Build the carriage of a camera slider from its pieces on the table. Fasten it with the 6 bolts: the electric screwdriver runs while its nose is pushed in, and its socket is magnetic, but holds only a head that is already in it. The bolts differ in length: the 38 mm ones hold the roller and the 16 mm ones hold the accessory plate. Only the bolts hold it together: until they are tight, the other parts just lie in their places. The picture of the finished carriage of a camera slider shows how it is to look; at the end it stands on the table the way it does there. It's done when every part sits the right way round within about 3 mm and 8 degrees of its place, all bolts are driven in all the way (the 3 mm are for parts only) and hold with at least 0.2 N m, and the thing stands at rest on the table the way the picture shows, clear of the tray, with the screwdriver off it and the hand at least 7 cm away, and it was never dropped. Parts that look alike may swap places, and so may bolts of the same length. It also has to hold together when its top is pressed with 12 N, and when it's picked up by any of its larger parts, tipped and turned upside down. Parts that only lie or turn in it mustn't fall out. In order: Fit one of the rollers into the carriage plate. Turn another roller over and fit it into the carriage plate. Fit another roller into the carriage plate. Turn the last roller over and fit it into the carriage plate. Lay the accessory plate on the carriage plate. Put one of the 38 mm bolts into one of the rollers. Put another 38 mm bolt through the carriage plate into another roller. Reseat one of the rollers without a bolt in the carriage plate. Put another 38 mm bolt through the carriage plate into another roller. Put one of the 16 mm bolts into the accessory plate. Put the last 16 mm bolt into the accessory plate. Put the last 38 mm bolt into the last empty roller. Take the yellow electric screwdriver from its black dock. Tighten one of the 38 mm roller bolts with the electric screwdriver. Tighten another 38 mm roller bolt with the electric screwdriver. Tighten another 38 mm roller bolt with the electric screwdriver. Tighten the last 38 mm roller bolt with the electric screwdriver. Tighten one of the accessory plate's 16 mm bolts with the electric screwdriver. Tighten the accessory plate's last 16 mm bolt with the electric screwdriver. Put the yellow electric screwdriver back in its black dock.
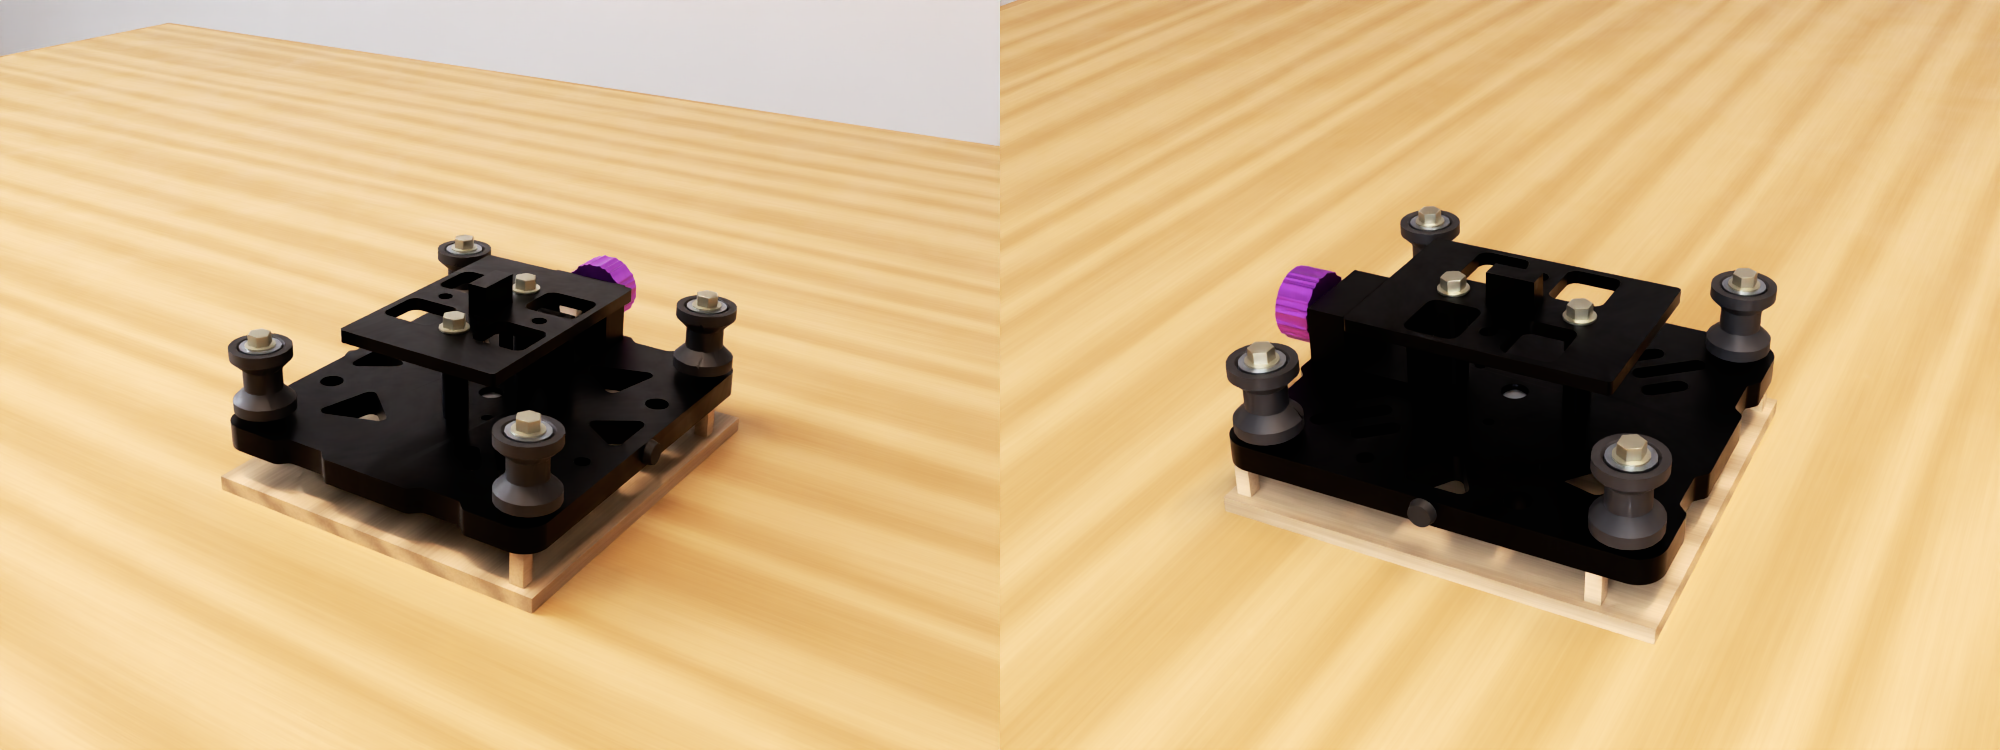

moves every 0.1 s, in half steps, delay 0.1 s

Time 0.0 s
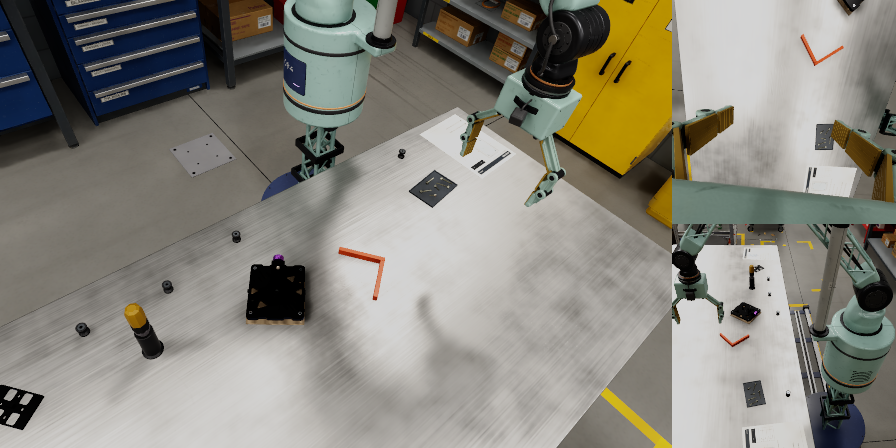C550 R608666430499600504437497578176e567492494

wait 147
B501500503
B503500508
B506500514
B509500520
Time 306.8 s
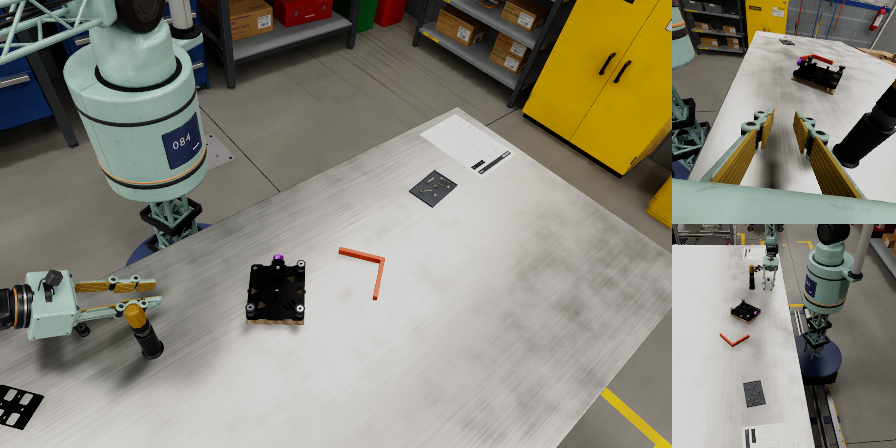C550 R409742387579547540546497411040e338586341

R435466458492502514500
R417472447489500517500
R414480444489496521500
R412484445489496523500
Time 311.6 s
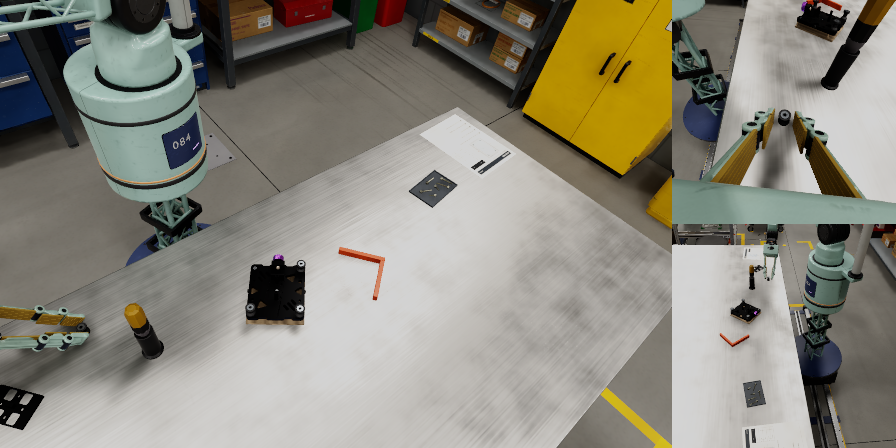C550 R373746364562572531547497412031e327568350

hold
hold
hold
R500492500
R500480500
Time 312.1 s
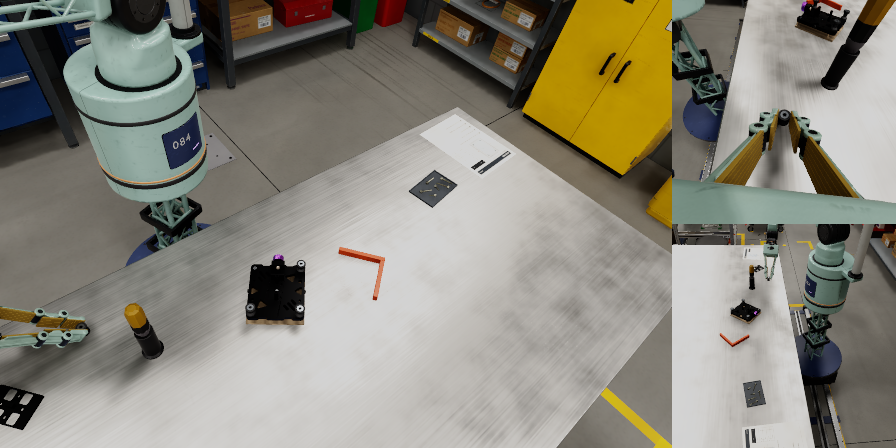C550 R373746364562572531547497412023e327568350

R499466498
R499458498
R499468496
R500486500
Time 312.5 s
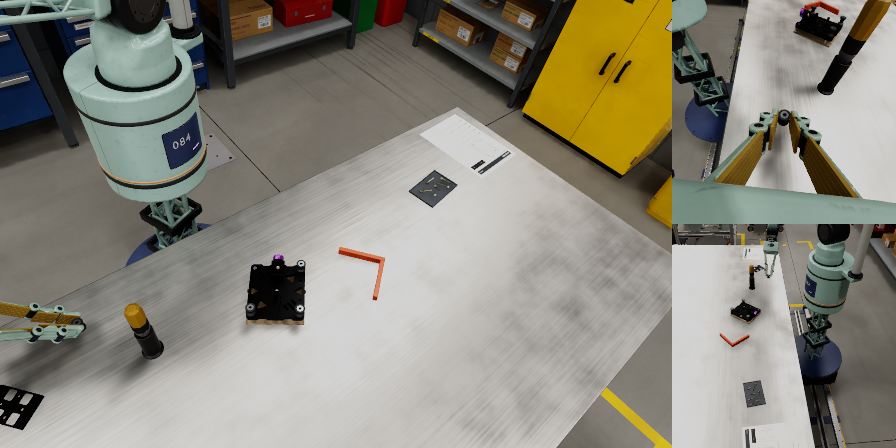C550 R372739363562573530547497412023e328562351

R500498500
hold
hold
hold
hold
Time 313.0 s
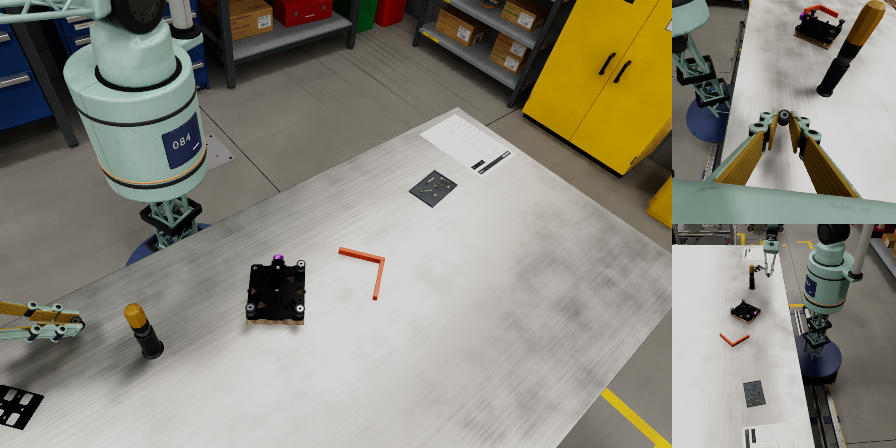C550 R372738363562572531547497412023e328561352

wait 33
R500490500498500501500
R500478500
R500470500495504510500
R501474497490510521500
R503478497485512529500
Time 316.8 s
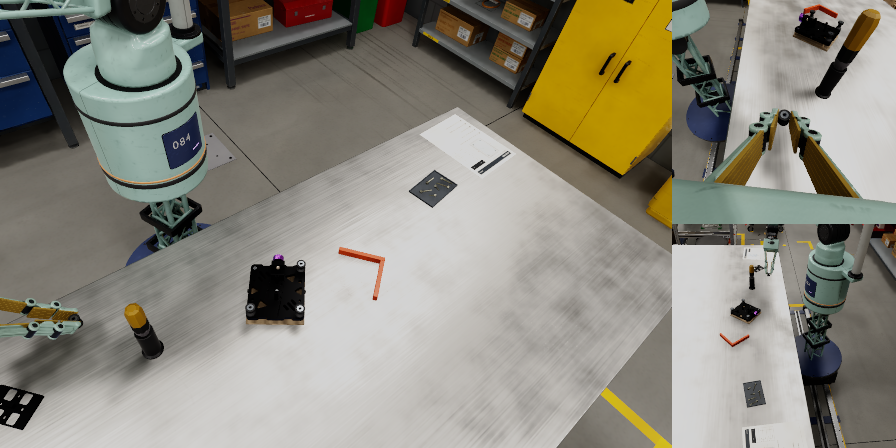C550 R372734363561574529546497411023e329556353

R504478499483512534500
R504478499483512534500
R504478499482514532500
R502482499484512527500
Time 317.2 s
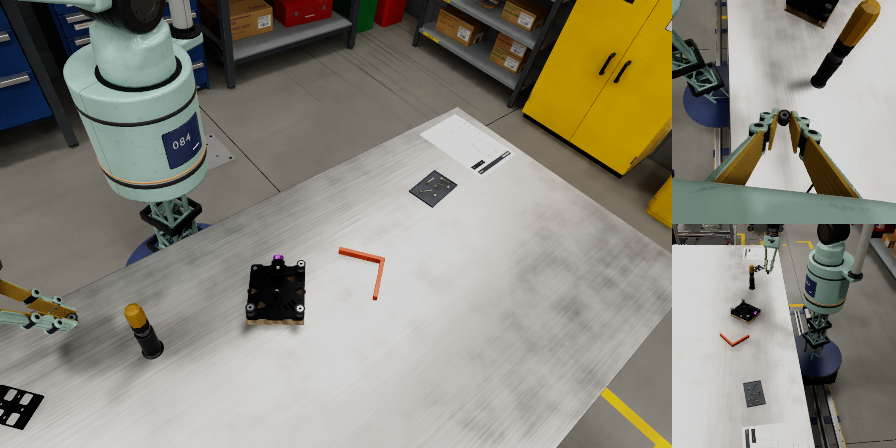C550 R373729363546588514538495408023e338538357

R500484500487510522500
R502486499489508517500
R506488498491508512500
R508490497493508511500
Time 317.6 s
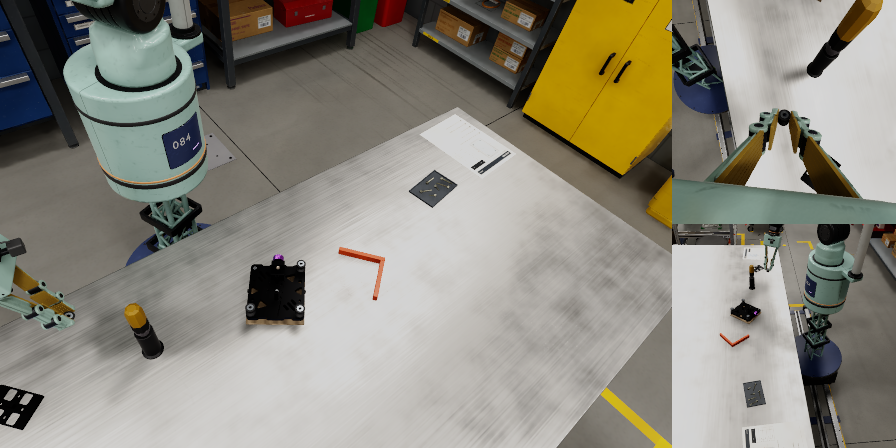C550 R373726363531595501532491406023e346528360

R508492499493508511500
R509494501493506509500
R509496497493506509500
R509500497495504510500
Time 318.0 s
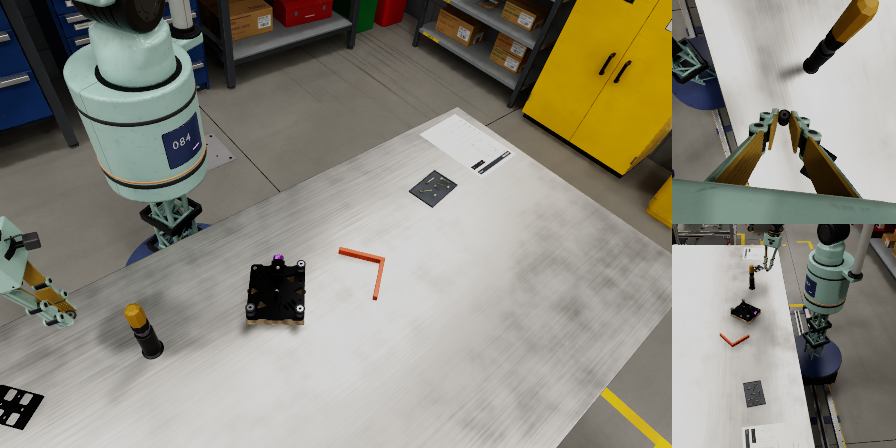C550 R375724363524597495528488405023e352524360

R509502497497502514500
R508504497495500517500
R506506498495500517500
R505508496498500518500
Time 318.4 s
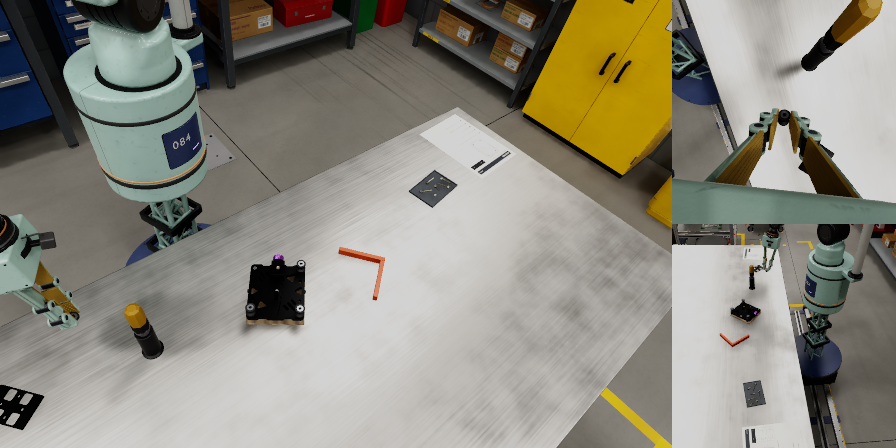C550 R377724362516598491527487405023e360523358

R505508496499500520500
R506508498499498520500
R504510499499496522500
R501512497498496522500
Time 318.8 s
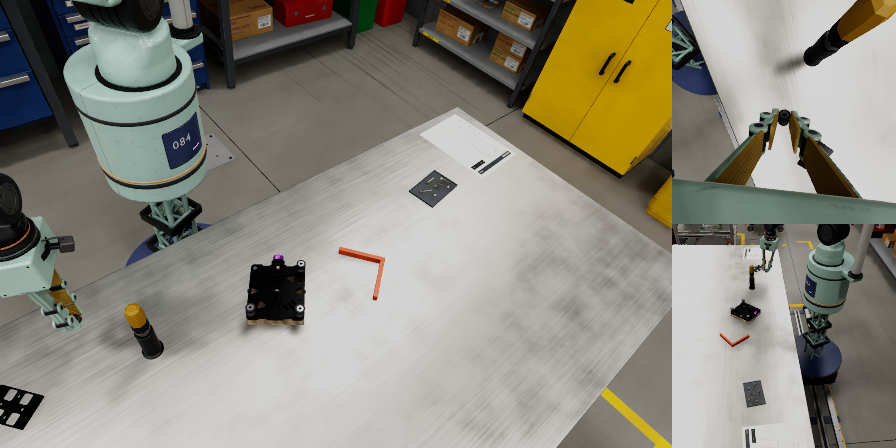C550 R378726362505599490529489405023e370524355

R503514497497496527500
R501514497494494530500
R504514499492490535500
R502514499490488538500
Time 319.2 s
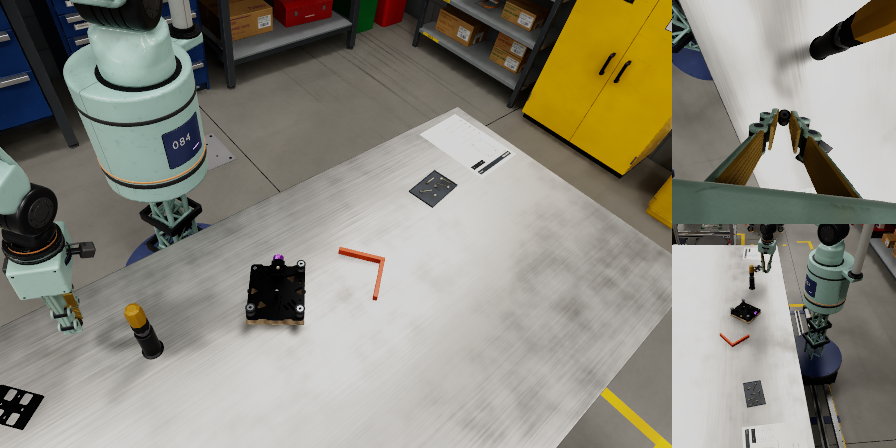C550 R379728361490599488534492406023e384528351

R502514499489486540500
R502516499487486541500
R503514501485484540500
R503514501484482538500
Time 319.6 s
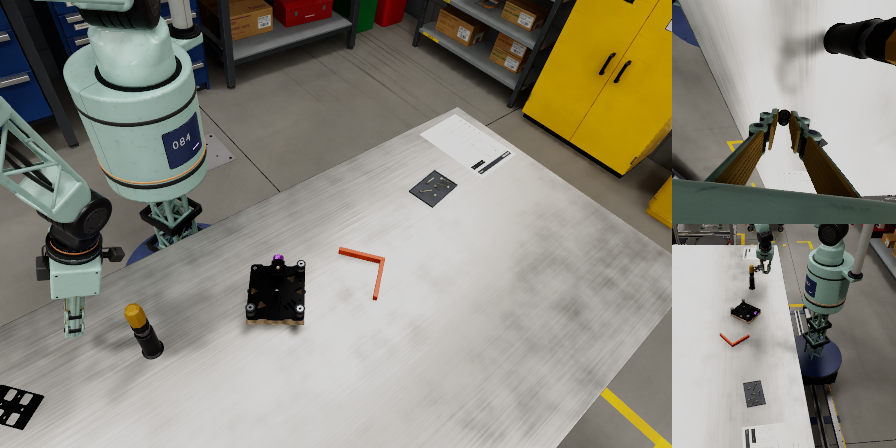C550 R379731361469593479544494411023e407538345

R503516497483482536500
R503518497483482536500
R503520497481480535500
R503524497479480531500
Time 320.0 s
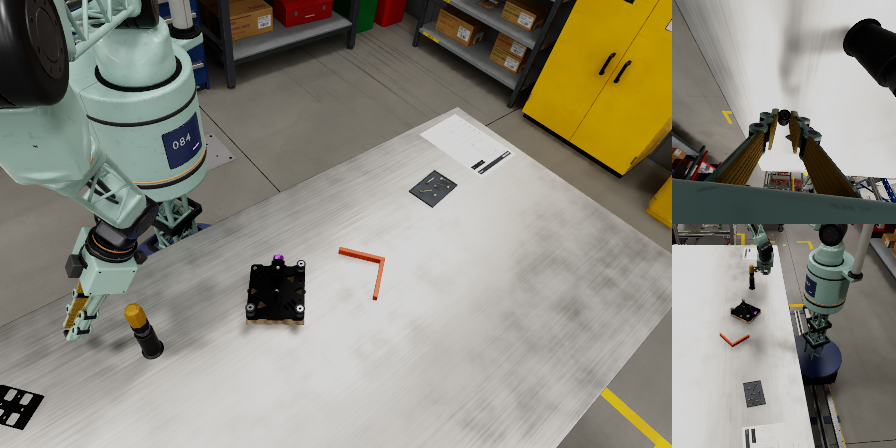C550 R379734361453581466556498417023e429557340

R503528497485484523500
R505534496491492512500
R505528496
hold
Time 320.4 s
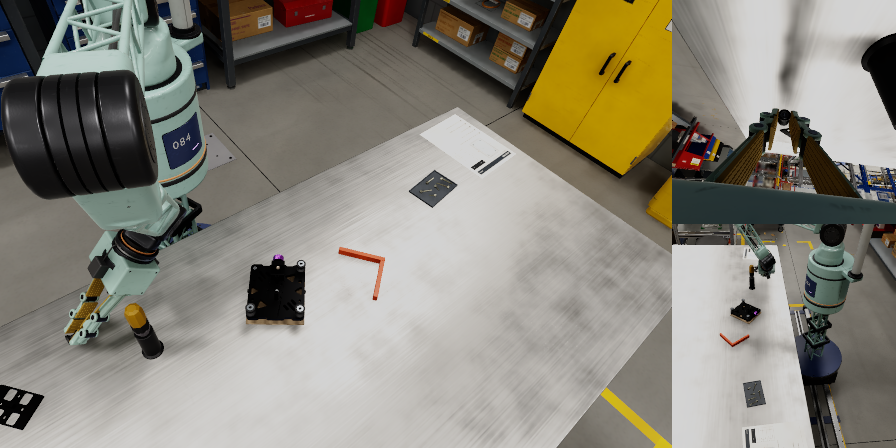C550 R380739360446570453565500424023e445579338

R502504499
hold
hold
hold
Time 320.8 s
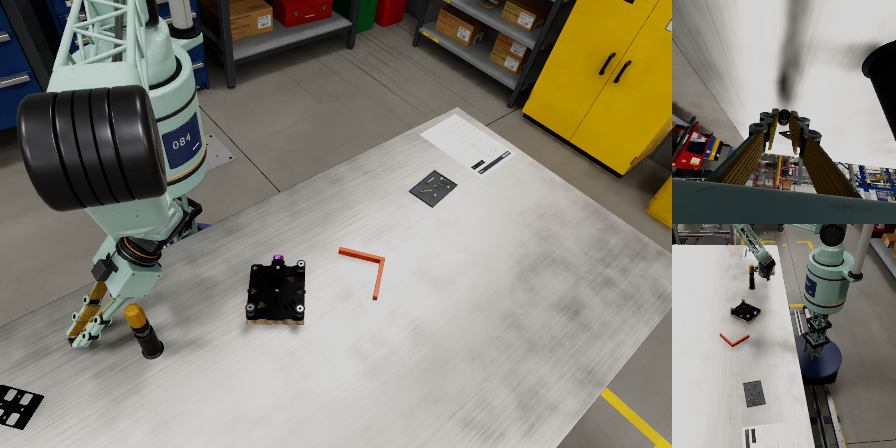C550 R380741360446569453565499424023e445582338

hold
hold
R498504501
R498508501
R498510501
